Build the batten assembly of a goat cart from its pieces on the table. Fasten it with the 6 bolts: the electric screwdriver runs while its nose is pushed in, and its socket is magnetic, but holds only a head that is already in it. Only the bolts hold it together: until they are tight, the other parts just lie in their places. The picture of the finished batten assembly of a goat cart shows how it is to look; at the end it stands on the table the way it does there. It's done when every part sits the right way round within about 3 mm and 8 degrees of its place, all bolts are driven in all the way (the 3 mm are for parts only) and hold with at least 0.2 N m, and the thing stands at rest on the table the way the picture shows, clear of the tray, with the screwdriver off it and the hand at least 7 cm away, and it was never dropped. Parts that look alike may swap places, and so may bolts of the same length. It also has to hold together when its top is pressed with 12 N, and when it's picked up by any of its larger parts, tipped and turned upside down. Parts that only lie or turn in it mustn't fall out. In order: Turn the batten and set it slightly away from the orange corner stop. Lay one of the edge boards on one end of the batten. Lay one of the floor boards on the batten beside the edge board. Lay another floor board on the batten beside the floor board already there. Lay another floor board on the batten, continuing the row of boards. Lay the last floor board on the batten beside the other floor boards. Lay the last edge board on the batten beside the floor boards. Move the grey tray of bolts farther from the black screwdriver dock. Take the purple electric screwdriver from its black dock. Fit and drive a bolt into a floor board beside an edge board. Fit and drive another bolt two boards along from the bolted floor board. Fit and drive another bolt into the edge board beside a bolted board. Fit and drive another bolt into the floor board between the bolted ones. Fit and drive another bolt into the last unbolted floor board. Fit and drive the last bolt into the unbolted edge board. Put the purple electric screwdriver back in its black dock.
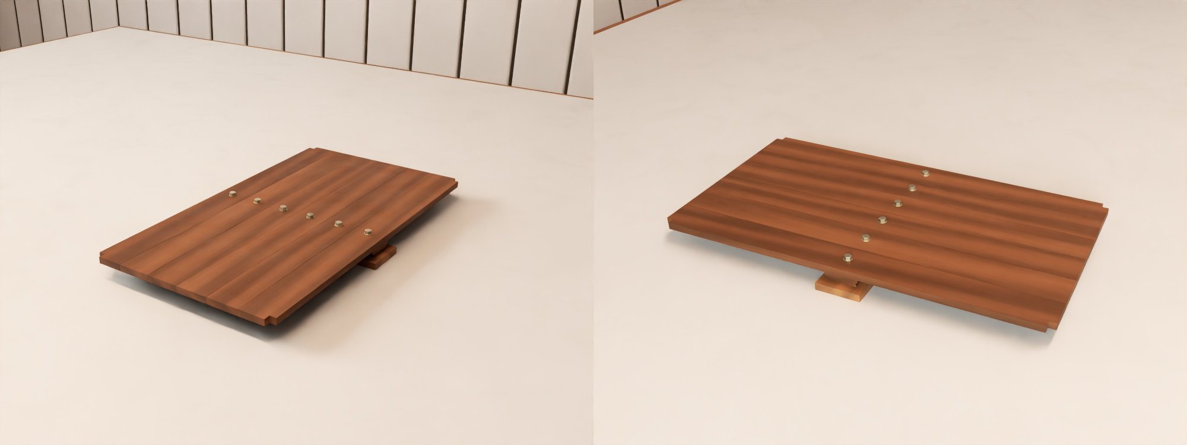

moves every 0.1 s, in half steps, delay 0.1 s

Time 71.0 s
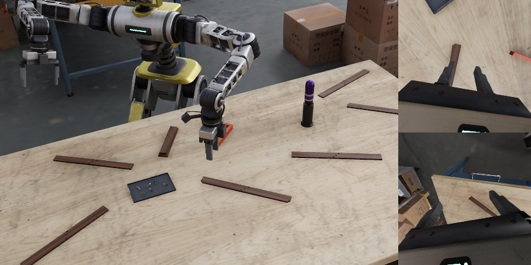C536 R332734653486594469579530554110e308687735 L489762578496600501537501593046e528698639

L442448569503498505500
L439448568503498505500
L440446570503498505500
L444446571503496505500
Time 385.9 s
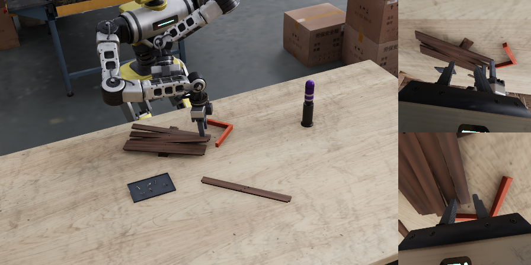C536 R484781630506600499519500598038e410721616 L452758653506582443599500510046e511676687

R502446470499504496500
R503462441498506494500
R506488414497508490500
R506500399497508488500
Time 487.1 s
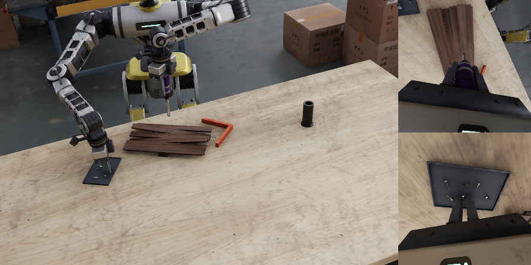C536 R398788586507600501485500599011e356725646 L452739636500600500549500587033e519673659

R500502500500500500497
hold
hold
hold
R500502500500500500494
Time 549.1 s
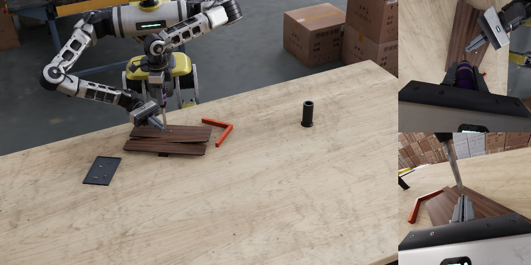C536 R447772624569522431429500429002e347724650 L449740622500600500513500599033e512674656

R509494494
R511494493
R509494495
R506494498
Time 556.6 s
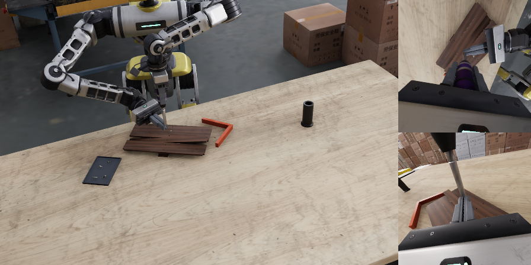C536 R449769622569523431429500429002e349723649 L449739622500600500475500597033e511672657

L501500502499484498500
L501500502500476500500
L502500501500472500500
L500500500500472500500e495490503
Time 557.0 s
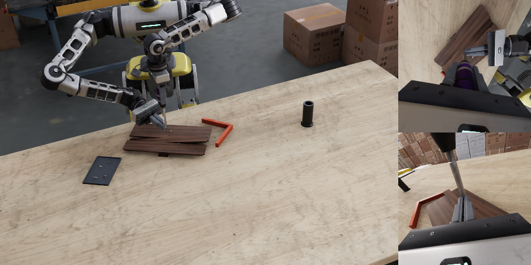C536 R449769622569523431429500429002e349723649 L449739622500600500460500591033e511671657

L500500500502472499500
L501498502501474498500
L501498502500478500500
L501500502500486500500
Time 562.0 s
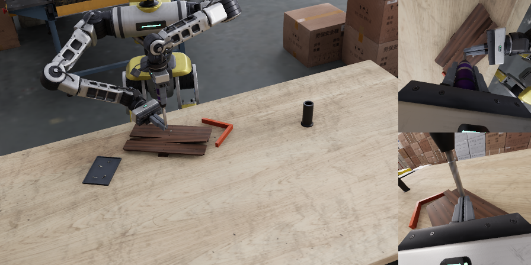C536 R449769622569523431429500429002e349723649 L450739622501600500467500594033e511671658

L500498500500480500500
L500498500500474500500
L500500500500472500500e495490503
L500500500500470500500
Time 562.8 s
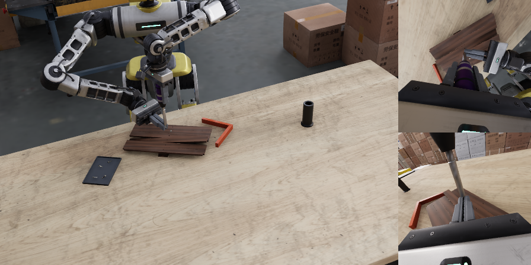C536 R449769622569523431429500429002e349723649 L449739622500600500436500577033e510669658

L500498500500498500500
L500498500
hold
hold
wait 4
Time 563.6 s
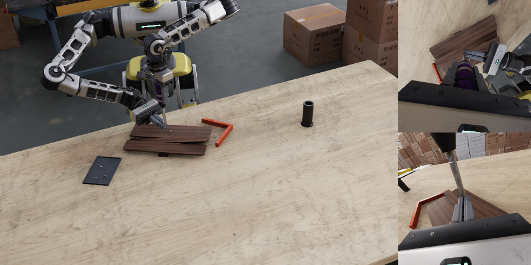C536 R449769622569523431429500429002e349723649 L449739622500600500435500576033e510669658

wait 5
L500500500
hold
L500500500500492500500
L500500500500484500500
L500500500500476500500
L500500500499472498500
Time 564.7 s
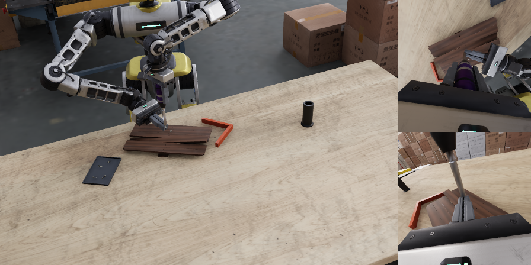C536 R449769622569523431429500429002e349723649 L449739622500600500427500568033e510669658

L500500500499472498500e493488504
L502498499500472500500
L502498499500474500500
L502498499500478500500
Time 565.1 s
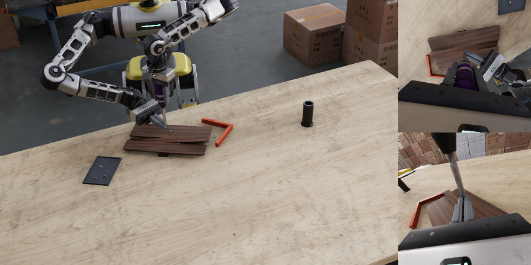C536 R449769622569522431429500429002e349723649 L449740622500600500414500551033e509667659

L500498500499486498500
hold
hold
hold
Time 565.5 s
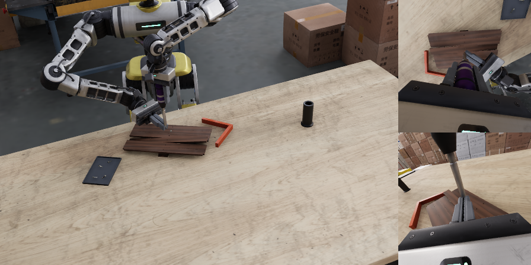C536 R449769622569522431429500429002e349723649 L449740622500600500411500546033e508667659

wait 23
R498500501500500500520
hold
hold
hold
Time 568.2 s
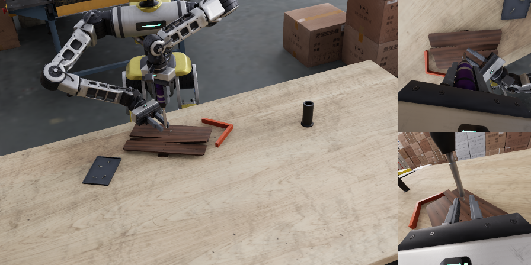C536 R449769622569522431429500429022e348723649 L449740622501600500411501546033e508667659

hold
R502506499505500505500 L500510500
R502516499511500511500 L500526500501500502500
R502528499520500521500 L501538502e498512492
R501538498529500530500 L501542502
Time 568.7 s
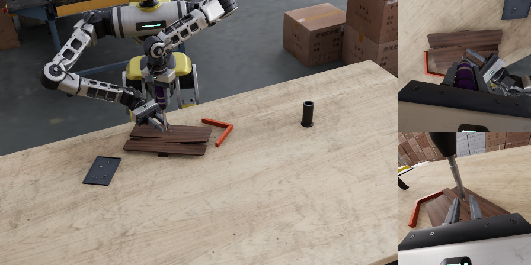C536 R449772622567531433429500429022e351719647 L449744622500600501411500546033e508669658

R500536500526500528500 L499536502
R498528501520500521500 L500522500
R498520501514500513500 L500514500
R501512502 L500510500
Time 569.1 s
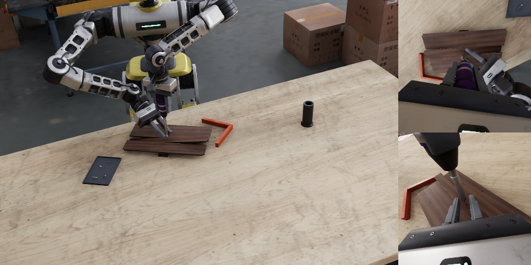C536 R450779622560554441429500429022e356712643 L449751622500600501411500546033e508671656

R500508500502500501500 L500506500
R500508500
R500506500
R500506500
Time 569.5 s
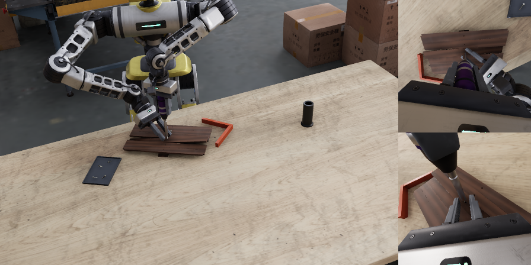C536 R450781622559556442429501429022e356713643 L449752622500600500411500546033e508672656

R500506500
R500506500
hold
hold
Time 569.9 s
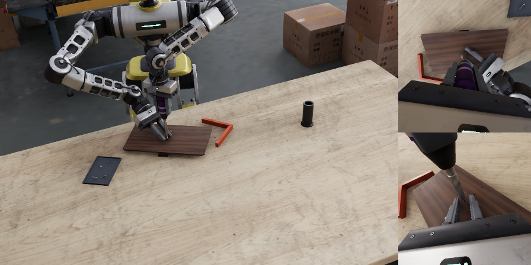C536 R450781622559555442430500429022e356713643 L449752622500600500411500546033e508672656

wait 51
L500500500
L500504500
L500508500
L500508500
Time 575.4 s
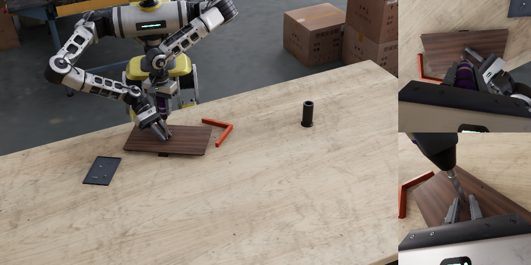C536 R450781622559555441430500429022e356713643 L449753622500600500411500546033e508672656

L500506500
hold
L500502500
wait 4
L501502502
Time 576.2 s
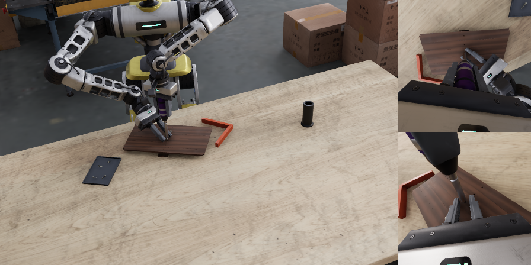C536 R450781622559555441429500429022e356713643 L449754622500600500411500546033e507673656

hold
L498502501
L498502499
L497502497
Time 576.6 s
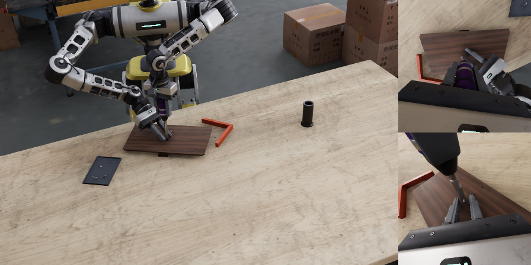C536 R450781622559555441429500429022e356713643 L449754622501600500411500546033e507673656

L499502496
L501502496
hold
L504502499
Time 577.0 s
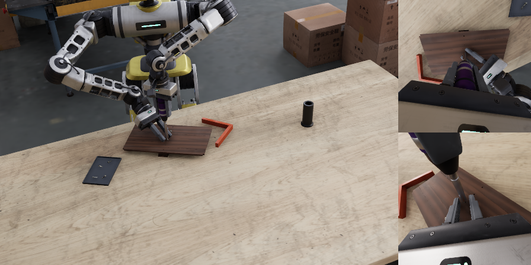C536 R450781622559555441429500429022e356713643 L449754622500600501411500546033e507673655

L502502501
L501502502
L498502501
hold
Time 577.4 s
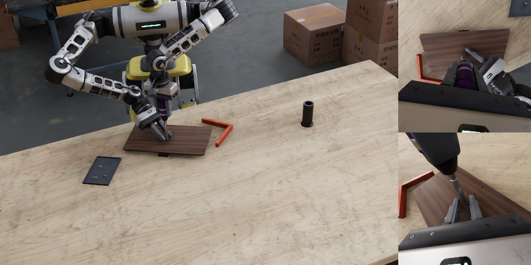C536 R450781622559555441430500429022e356713643 L449754622500600500411500546033e508673656

L499502498
hold
L499502498
hold
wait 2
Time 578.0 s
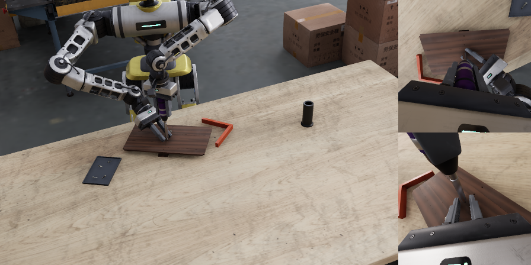C536 R450781622559555441430500429022e356713643 L449754622500600501411500546033e507673656

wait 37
L499500498
L498498499
L498496499
hold
hold
hold
hold
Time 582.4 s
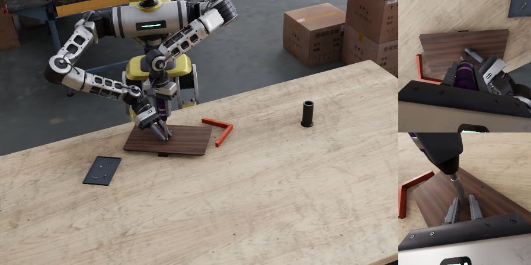C536 R450781622559555442430500429022e356713643 L449754622500600501411500546033e507673656

L502500499
hold
L499502498
L499500498
hold
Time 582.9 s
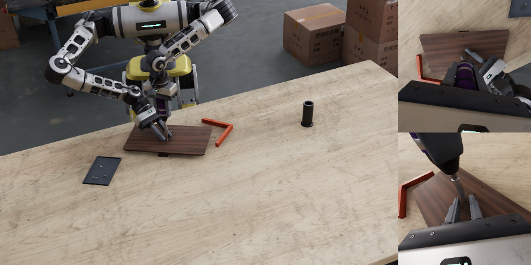C536 R450781622559555442430500429022e356713643 L449754622500600501411500546033e507673655

L501498502
hold
hold
L498500501
L498500499
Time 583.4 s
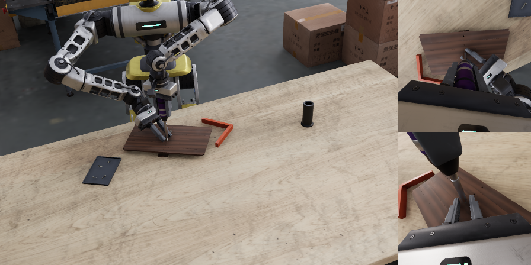C536 R450781622559555441430500429022e356713643 L449754622500600500411500546033e507673656

hold
L499500498
L501498498e496494501
hold
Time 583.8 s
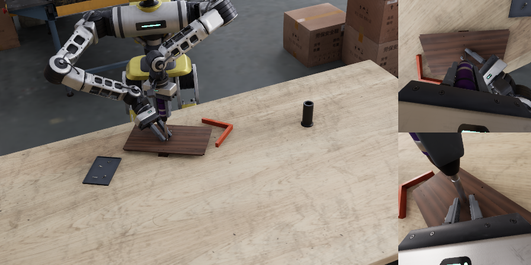C536 R450781622559555441429500429022e356713643 L449755622500600501411500546033e507673655

L502498501
L503500503
L501500504
L499498502
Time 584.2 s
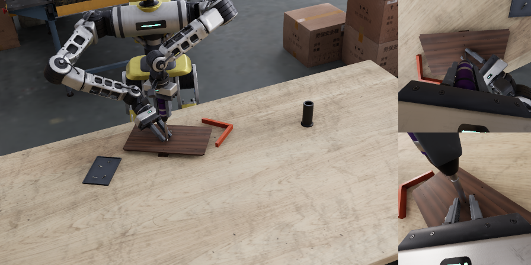C536 R450781622559555441429500429022e356713643 L449754622500600500411500546033e507673656

L496498501
L496498499
L497500497
L499500496
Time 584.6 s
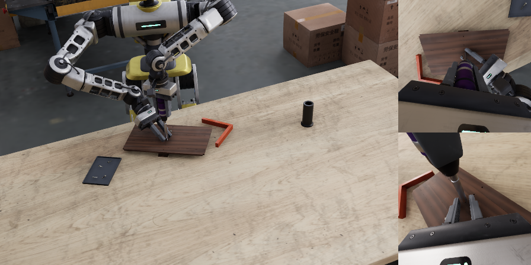C536 R450781622559555441429500429022e356713643 L449754622500600500411500546033e506673656

L501498498
L504498499
L504498501
hold
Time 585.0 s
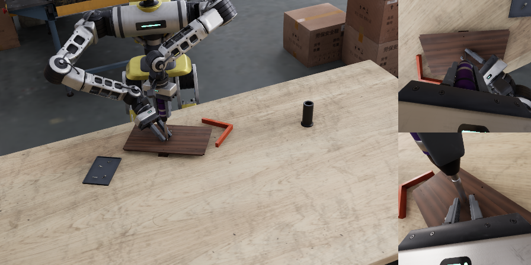C536 R450781622559555441429500429022e356713643 L449754622500600501411500546033e507673656

L498498501
L498500501
hold
hold
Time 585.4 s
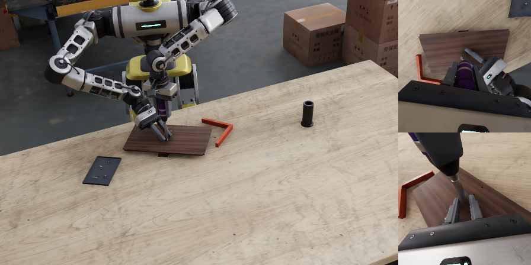C536 R450781622559555441430500429022e356713643 L449754622500600500411500546033e507673656

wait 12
L500500500
L500504500
L500506500
L499506498
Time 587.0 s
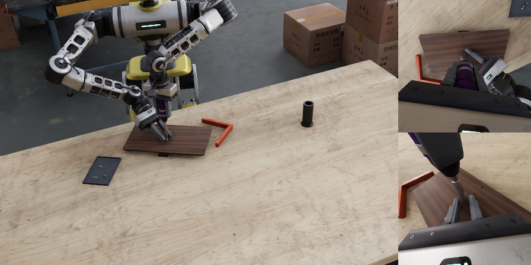C536 R450781622559555441429500429022e356713643 L449755622500600501411500546033e507673655

L499506498
L500506500
L500508500
L501510498
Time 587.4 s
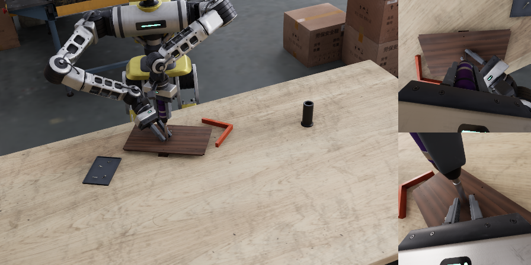C536 R450781622559555441429500429022e356713643 L449756622500600501411500546033e507674655

L501510498
L502510499
L500510500
L500510500
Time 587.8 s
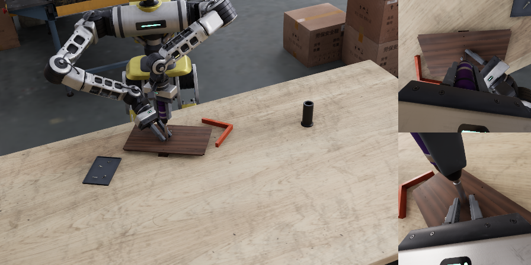C536 R450781622559555441429500429022e356713643 L449757622500600501411500546033e507674655

L500510500
hold
hold
hold
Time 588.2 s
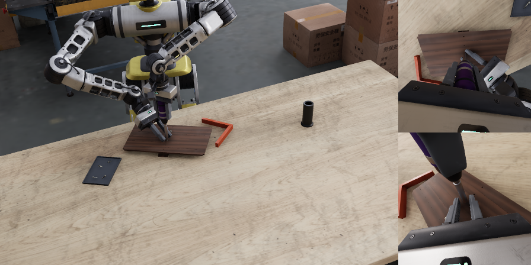C536 R450781622559555441429500429022e356713643 L449757622500600501411500546033e506674655

hold
hold
L502510499
hold
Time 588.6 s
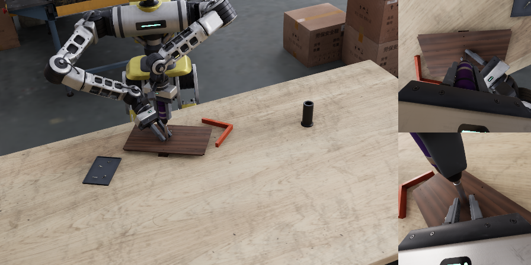C536 R450781622559555441429500429022e356713643 L449757622500600501411500546033e507674655

hold
hold
hold
hold
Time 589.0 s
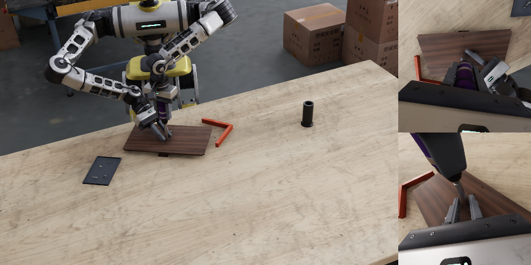C536 R450781622559555441429500429022e356713643 L449757622500600501411500546033e507675655

hold
hold
L500510500
hold
